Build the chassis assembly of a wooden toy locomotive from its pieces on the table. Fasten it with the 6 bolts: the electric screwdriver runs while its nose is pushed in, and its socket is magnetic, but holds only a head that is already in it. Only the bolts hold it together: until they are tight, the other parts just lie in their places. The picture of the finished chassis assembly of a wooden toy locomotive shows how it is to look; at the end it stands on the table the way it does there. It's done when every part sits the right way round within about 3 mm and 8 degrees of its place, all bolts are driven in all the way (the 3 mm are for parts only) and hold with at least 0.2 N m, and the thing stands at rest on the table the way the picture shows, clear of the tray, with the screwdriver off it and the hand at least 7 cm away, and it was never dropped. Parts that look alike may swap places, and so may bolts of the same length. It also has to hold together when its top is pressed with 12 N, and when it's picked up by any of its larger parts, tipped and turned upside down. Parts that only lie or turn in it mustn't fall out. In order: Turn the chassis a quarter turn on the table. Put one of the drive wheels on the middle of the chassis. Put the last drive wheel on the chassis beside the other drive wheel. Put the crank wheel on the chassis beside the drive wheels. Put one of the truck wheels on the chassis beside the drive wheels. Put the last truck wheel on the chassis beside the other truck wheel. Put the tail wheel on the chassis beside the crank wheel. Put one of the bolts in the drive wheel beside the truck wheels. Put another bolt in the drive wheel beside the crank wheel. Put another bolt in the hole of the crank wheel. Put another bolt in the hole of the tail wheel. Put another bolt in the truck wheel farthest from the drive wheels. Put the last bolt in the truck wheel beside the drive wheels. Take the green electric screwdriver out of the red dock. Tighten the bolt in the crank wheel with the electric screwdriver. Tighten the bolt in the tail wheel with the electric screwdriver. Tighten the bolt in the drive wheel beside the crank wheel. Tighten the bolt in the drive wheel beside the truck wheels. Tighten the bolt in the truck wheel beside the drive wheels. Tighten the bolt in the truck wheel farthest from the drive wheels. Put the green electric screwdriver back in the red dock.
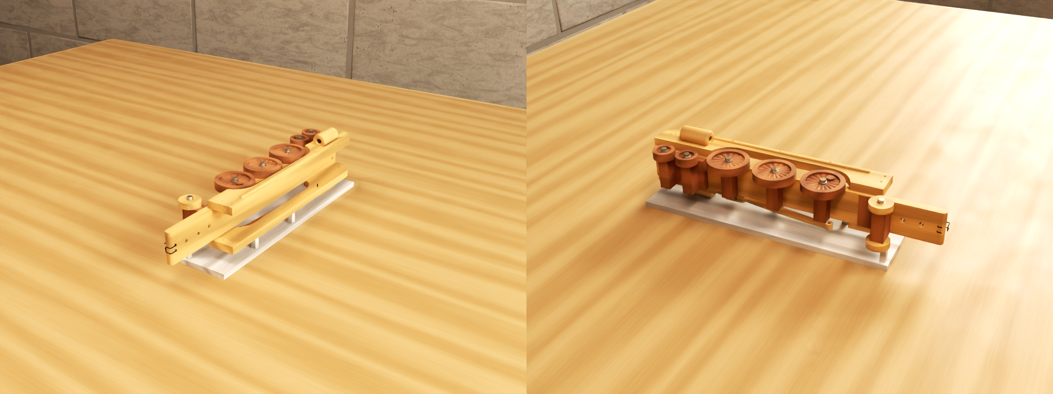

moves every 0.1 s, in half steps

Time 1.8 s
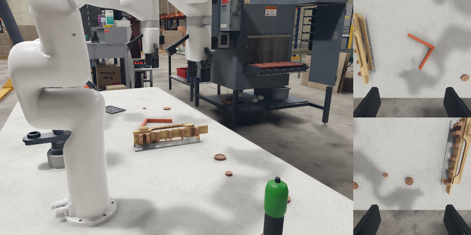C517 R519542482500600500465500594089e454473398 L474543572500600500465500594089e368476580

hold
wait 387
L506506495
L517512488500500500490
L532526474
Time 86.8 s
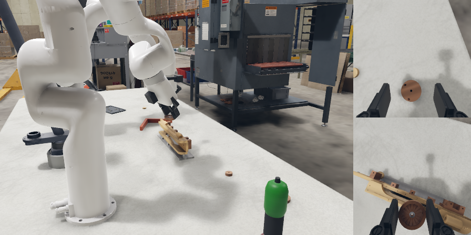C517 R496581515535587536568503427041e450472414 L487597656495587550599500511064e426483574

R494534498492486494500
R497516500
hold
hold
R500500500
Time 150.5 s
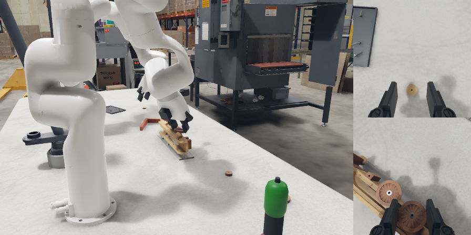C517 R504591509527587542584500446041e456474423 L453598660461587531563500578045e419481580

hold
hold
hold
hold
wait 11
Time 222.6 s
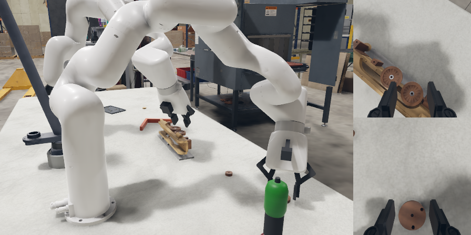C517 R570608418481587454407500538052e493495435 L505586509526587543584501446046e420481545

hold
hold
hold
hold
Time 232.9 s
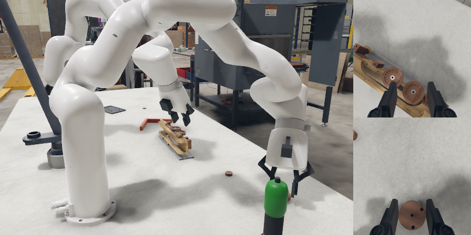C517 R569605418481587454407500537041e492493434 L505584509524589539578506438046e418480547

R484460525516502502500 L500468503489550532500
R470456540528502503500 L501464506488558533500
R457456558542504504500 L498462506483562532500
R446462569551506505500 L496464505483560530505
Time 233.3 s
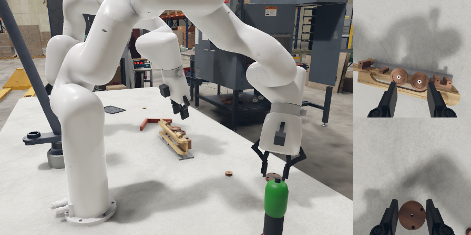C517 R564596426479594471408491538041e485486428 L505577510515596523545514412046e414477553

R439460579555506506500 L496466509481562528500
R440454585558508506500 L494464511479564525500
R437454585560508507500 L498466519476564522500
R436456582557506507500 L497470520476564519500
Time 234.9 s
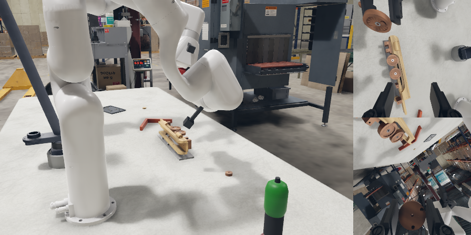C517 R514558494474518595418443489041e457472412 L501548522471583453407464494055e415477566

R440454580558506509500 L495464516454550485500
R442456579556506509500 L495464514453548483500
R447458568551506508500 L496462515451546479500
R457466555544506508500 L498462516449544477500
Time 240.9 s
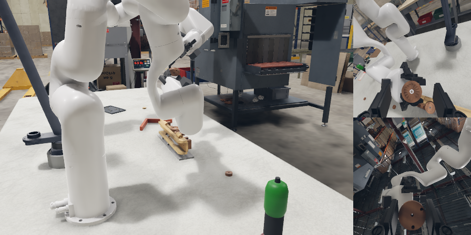C517 R497545515480464591421451463041e468476424 L499530527451537421439551562063e428486580

L499516484
L498522479500500500489
L497522478
L498520479
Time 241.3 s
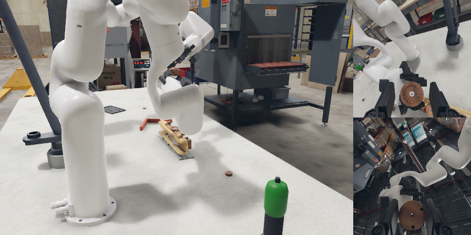C517 R497545515480464591421451463041e468476424 L498533523450536421439551561052e428486579

L498518483
L498514489
L499506494
L500504497
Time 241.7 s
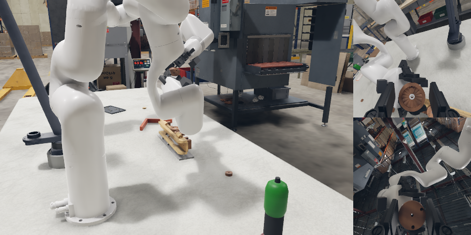C517 R497545515480464591421451463041e468476424 L498537520451536421439550561052e429486578

L500502497
hold
hold
hold
Le498500509
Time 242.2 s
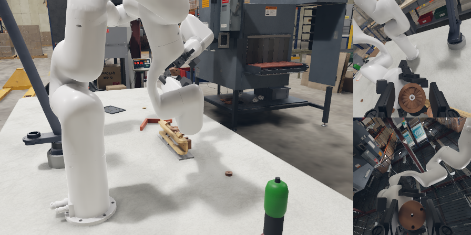C517 R497545515480464591421451463041e468476424 L498537520451537421439550561052e429486578

hold
hold
hold
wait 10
L500500500500500500486
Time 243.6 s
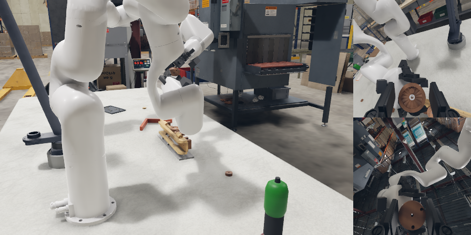C517 R497545515480464591421451463041e468476424 L498537520451537421439551561052e428486579

hold
hold
hold
hold
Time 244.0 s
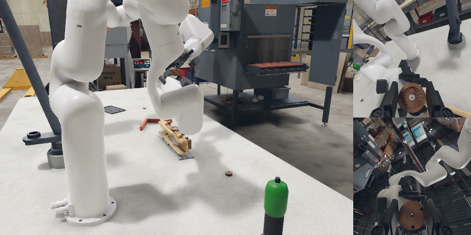C517 R497545515480464591421451463041e468476424 L498537520451537421439551561042e428486579

hold
L500500500500500500495
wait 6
R500500500500500500515
hold
hold
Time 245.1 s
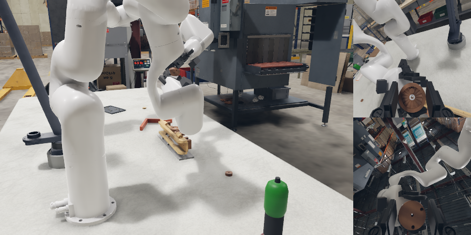C517 R497545515480464591421451463051e468476424 L498537520451537421439551561042e428486579

hold
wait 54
R500502497 L500498503
R499506494 L501494506
R498512486 L500490513501500498500
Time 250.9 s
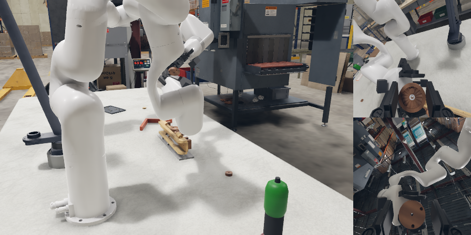C517 R497545515480464591421451463056e469477424 L498537520451537421439551561042e428486579

R497520478 L498490523508502496500
R500528470 L492500531519506492500
R506534465498500499500 L484518535531512488500
R518538456494500498500 L477542535542520484500
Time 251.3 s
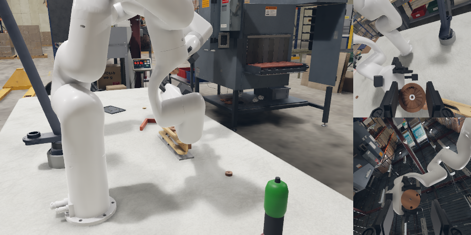C517 R497551509480464591421451464056e472478424 L496537526450548428445546569042e426484578

R533544445487498498500 L475562537551526478500
R546540437478498493500 L478578533555532476500
R561538428467498491500 L486588529555536476500
R567530423457496488495 L497598520550540480500
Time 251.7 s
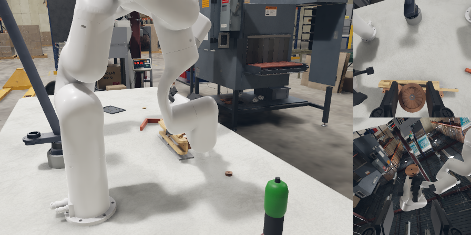C517 R506559496479479595419449471056e474478420 L492552533448577462467523592042e423481572

R569524424448496486500 L513602510542544484500
R566516427440494483500 L525600496531544488500
R564512428435494484505 L535594483522544491500
R562508429430494483500 L537584477514538495500
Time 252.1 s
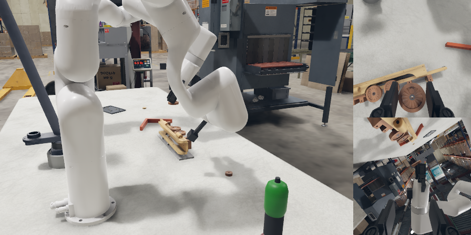C517 R519564480475520595415449489051e463474412 L497572534449586496498503600042e433487568

R556512435427494481500 L532570477507530498500
R550516443427492481493 L524550485501518498500
R547522450428490484500 L512530491500510500500
R543528455428490484500 L502516497
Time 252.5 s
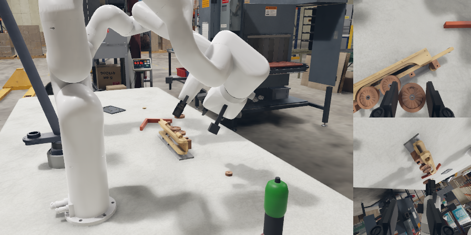C517 R530568467476566571410458508044e454472409 L502583530450586507513500599042e441494566

R534538461429490485500 L501506498
R528542469429488485500
R523546472428488486500
R518544479428488486500
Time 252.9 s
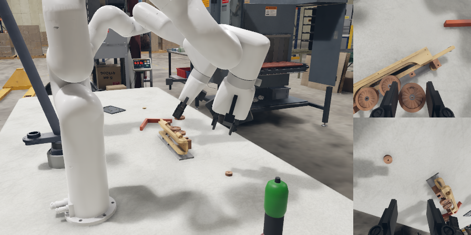C517 R536576459480594529405474518044e457472412 L502584530450586507514500599042e442495565

R514548481427488488500
R514546485430488488500
R512546484431488489500
R511544488437490491500
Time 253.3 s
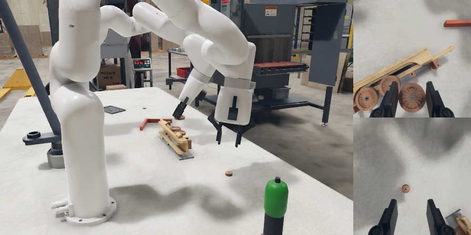C517 R539585454486598485403489520044e466475421 L502584530450586507514500599042e441495565

R506544495448492493500
R504542495462494494500
R500538500477496498500
R500528503488498499500
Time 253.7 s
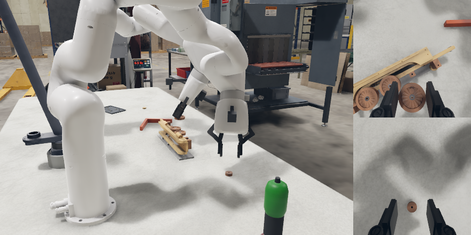C517 R541594453491588453401499517044e475481430 L502584530450586507514500599042e441495565

R499518502
R498510503
R499504502
hold
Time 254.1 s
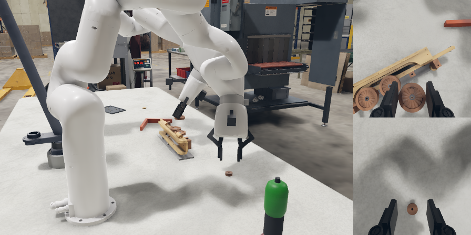C517 R541597453492586450401500517044e476482432 L502584530450586507514500599042e441495565

hold
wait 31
Le501502508
Le507510530
Le514520548
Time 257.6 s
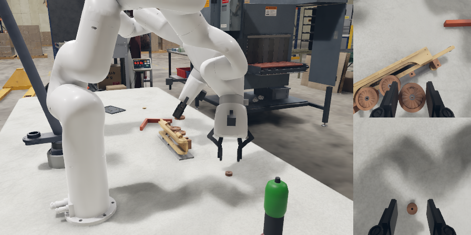C517 R541597453492587451401500517044e476482432 L502584530450586507514500599042e442495568

Le518530553
Le519536554
L500500500e521542553
Le522548551
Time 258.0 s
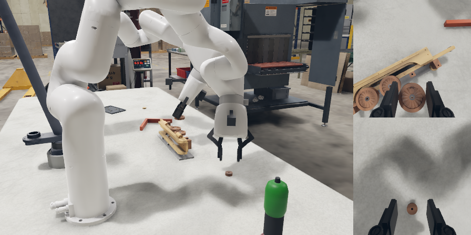C517 R541597453492586451401500517044e476482432 L502584530450586507514500599042e446502579

Le519548544
hold
L500500500
hold
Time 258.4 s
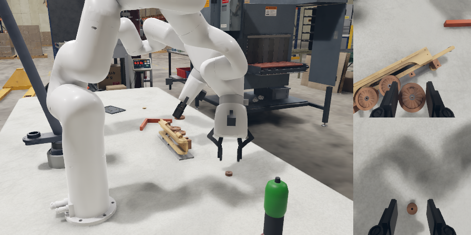C517 R541597453492586451401500517044e476482432 L502584530450586507513500599042e448509585

hold
hold
hold
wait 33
L496500499
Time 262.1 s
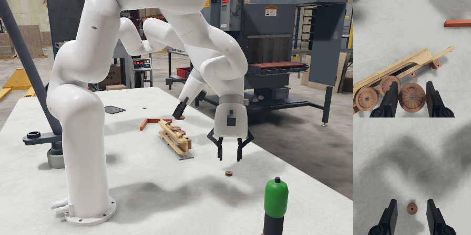C517 R541597453492587451401500517044e476482432 L502584530450586507514500599042e449509584

L489500502
L478502503498500499500
L471504506
L469510505
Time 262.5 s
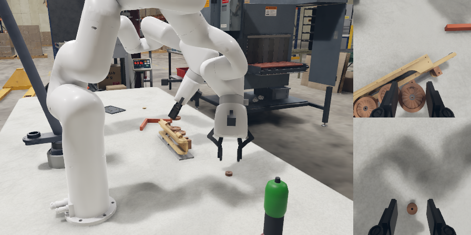C517 R541597453492587451401500517044e476482432 L498584531450586507514500599042e446506587

L472514504499500502500
L480520503
L490524503
L496522499
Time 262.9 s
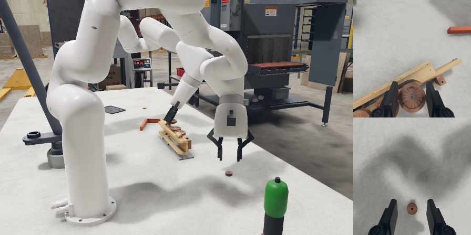C517 R541597453492587451401500517044e476482432 L493588531450586506514501599042e445506590

L500520500
L501512498
L500508500
hold
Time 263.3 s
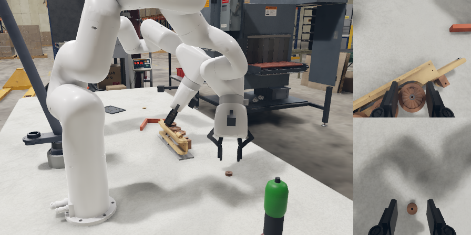C517 R541597453492587451401500517044e476482432 L493591531449586506514501599042e445507590

hold
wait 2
Le493478482
hold
hold
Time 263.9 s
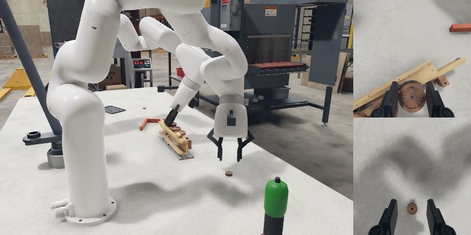C517 R541597453492587451401500517044e476482432 L493591531450586506514501599042e444504588

hold
hold
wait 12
L500502500
L500504500
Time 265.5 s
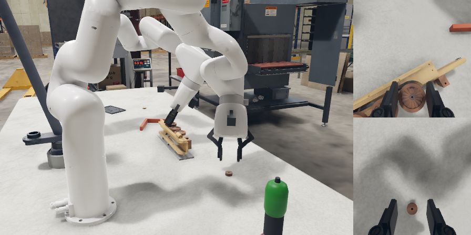C517 R541597453492587451401500517044e476482432 L493591531450586506514501599042e444504588

hold
L500502500
L500502500
L500504500
hold
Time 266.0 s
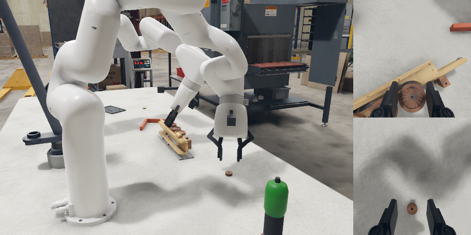C517 R541597453492587451401500517044e476482432 L493592531450586506514501599042e444505588

L500502500
hold
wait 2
Le497488488
hold
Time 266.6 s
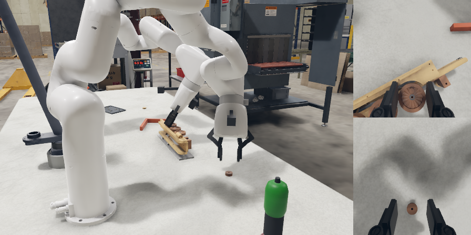C517 R541597453492587451401500517044e476482432 L493592531449586506514501599042e444504587

hold
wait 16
L500500500500500500514
L500500500500500500504
hold
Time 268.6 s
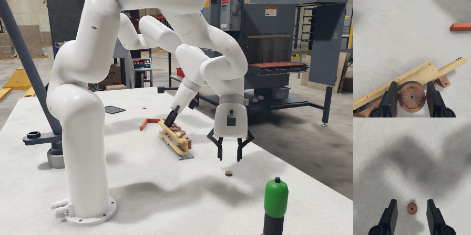C517 R541597453492587451401500517044e476482432 L493592531450586506514501599046e444503586

hold
L500498500
L500496500
L500492500
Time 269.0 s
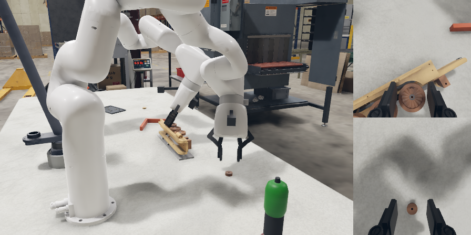C517 R541597453492587451401500517044e476482432 L493592531450586506514501599046e444503586

L500486500
L500480500
L500478500
L501480498
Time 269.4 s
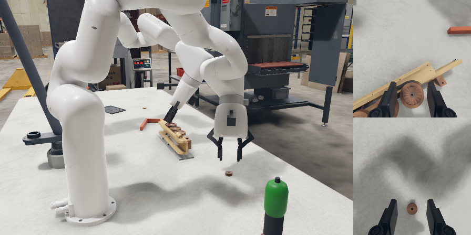C517 R541597453492586451401500517044e476482432 L493588531450586506514501599046e443502586

L503486500
L500490500
hold
hold
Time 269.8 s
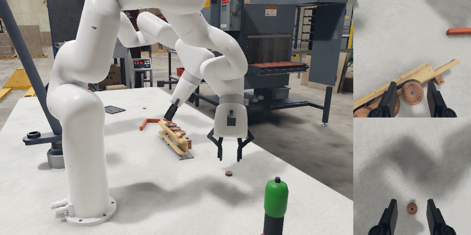C517 R541597453492586451401500517044e476482432 L493586531450586506514501599046e442501586

hold
hold
Le493484482
hold
hold
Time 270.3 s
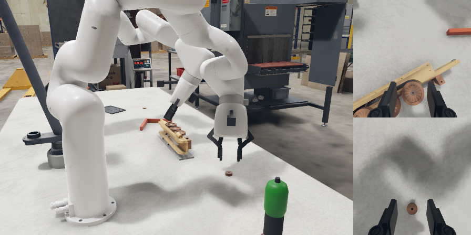C517 R541597453492587451401500517044e476482432 L493586531450586506514501599046e442499584

hold
hold
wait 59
R500504500
R500510500500500500493
